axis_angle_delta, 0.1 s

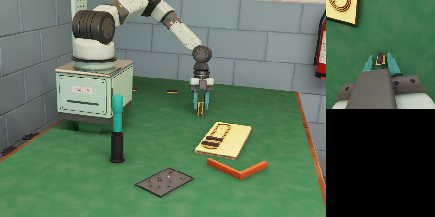R 362 249 40, 6 -19 -98, -96 -29 0, 38. Camera 577 -1385 552, -21 93 -31, 97 24 4

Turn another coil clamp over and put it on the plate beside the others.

position: 0.2 -0.4 0.0; rotation: 0.95 0.31 0.00 9.6
